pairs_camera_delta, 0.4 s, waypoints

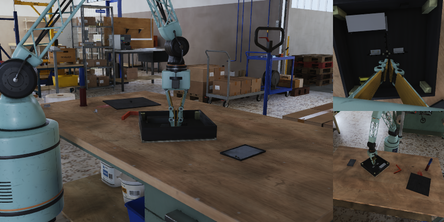R 42 59 1463, 0 98 22, 100 2 -8, 5. Base. Camera 419, 0 -98 -22

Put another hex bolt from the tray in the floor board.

position x=+0 y=-7 z=-2 rotation rx=-0.2 ry=-0.7 rz=+0.2 grip=+1 | base forward=+0 left=+0 turn_left=+0.0
